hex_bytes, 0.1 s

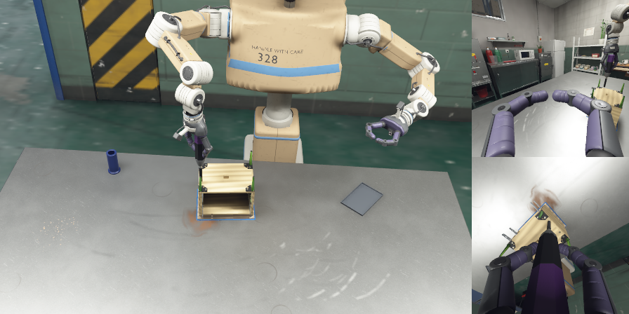R -88 1126 1298, 9 99 10, -73 0 68, 27, tips 0 -26 146, 0 18 146. L 471 1057 1287, -74 0 -68, -68 -1 74, 5, tips 0 11 130, 0 -11 131. Base. Camera 1416, 2 66 75, 100 -3 0

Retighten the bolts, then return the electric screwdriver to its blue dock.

80B7FE81C800800800E87800800800800800800800800800800800800F54800800800800800800800800800
